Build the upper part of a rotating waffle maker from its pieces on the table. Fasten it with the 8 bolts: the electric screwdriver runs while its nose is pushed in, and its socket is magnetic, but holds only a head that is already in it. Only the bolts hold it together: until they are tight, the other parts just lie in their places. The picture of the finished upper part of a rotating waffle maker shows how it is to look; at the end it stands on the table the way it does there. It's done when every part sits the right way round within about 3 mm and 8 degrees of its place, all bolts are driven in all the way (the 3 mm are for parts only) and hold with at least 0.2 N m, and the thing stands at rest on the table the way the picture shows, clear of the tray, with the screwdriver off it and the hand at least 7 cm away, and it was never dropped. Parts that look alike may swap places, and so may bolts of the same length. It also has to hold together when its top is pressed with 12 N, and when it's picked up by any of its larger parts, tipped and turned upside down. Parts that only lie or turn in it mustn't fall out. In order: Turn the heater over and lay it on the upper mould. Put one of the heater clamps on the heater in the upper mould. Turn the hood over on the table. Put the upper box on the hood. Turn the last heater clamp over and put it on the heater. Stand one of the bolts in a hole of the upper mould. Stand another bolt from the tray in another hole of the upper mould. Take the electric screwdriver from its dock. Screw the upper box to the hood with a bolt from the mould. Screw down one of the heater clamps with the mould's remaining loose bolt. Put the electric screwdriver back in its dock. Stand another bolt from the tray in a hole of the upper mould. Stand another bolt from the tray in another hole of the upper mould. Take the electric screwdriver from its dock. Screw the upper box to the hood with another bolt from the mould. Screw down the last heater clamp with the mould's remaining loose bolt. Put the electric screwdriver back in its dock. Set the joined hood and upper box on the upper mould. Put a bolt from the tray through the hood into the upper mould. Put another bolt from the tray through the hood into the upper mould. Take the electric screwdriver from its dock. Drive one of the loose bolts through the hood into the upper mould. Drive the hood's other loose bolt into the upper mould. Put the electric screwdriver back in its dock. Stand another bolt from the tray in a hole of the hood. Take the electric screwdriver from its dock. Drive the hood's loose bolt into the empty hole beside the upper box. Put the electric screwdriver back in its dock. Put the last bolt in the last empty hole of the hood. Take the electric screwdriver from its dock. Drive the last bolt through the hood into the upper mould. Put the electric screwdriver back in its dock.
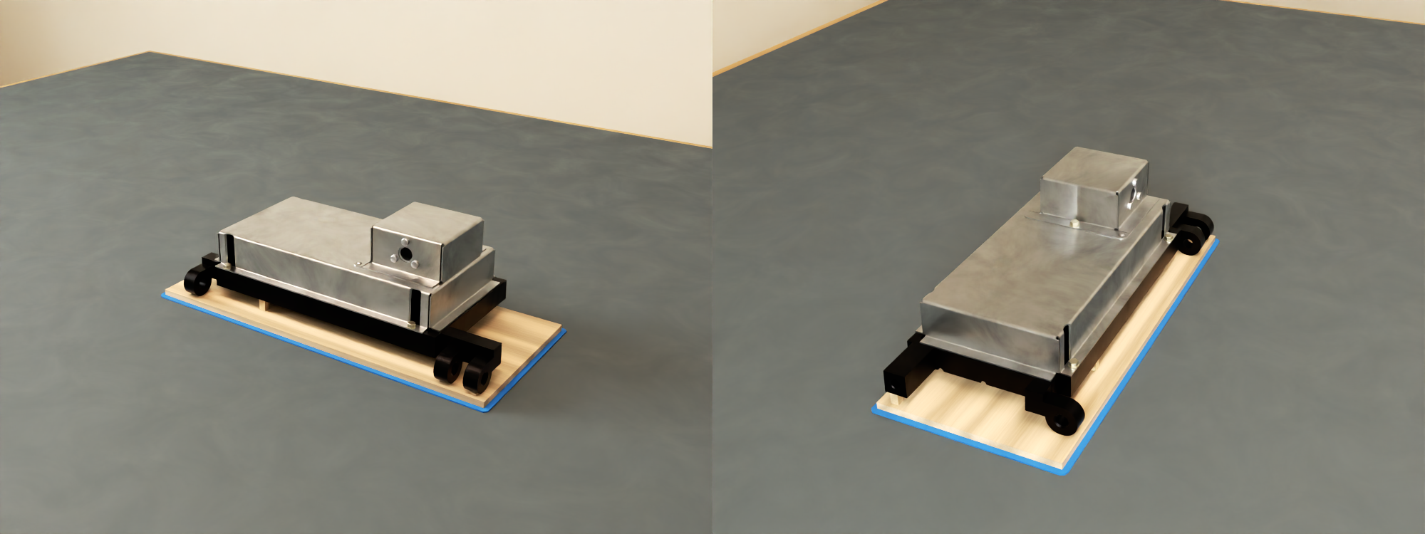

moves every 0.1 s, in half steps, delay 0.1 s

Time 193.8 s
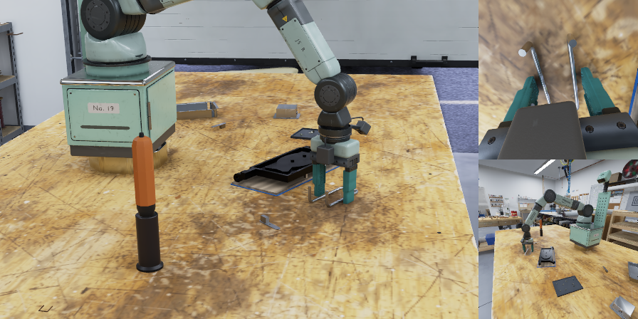C518 R549648630500600501424500565064e503527653

R500500500500500500460
R500500500500500500460
R500500500500500500490
R500500500500500500490
R500500500500500500490
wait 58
R500496500
R499492502
R496478507
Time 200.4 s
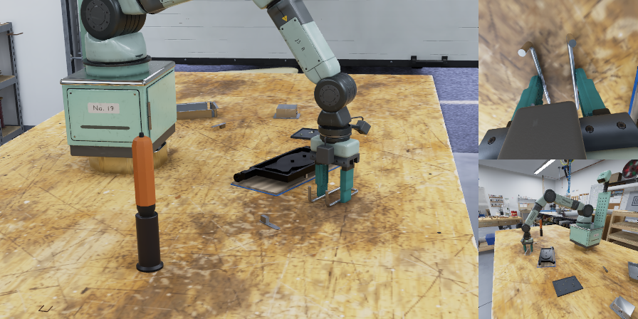C518 R549647630500600501424500565050e503526653

R493464515
R487450531
R479446550
R473448571500498500500
R465454583
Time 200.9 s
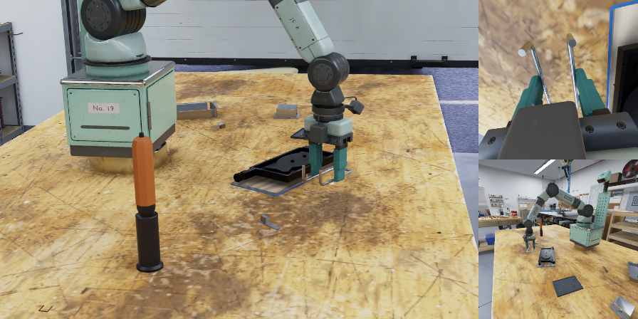C518 R544634643501600500423500564050e500512661

R462468588
R461476592
R459490591502498501500
R459500591
R464512579
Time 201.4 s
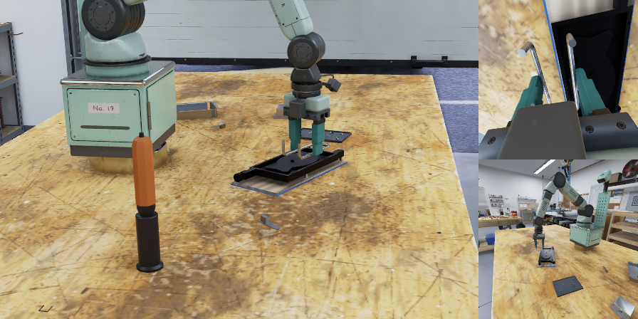C518 R534631667500600501423500563050e498500675

R472524562
R481528542
R490524525500498500500
R495516512
hold
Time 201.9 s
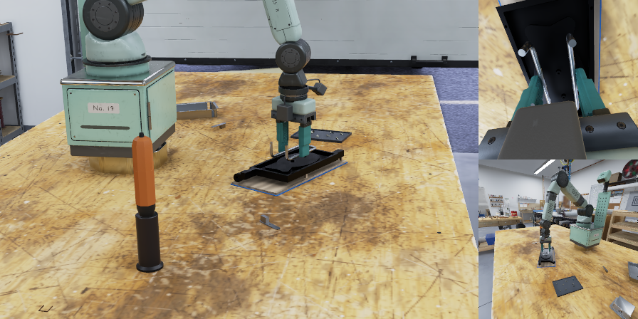C518 R530637675500600501422500563050e501502681

hold
hold
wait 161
R500504500
R500508500
R500510500
